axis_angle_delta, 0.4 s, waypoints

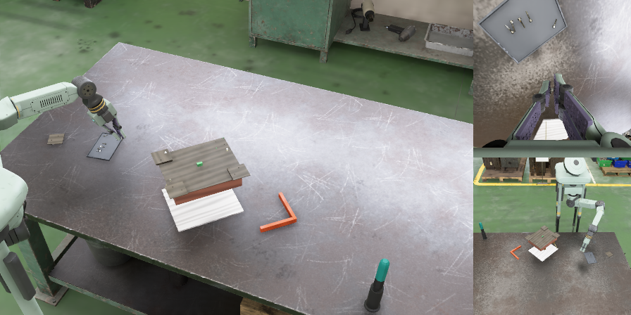R 841 48 110, 19 -28 -94, 88 -38 29, 6. Base. Camera -396 -983 1448, 66 29 -69, 39 -92 -1

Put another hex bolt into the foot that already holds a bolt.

position: -3.1 -6.2 4.5; rotation: -0.22 -0.60 -0.77 29.8; gripper: 0.0
base: 0.0 0.0 0.0
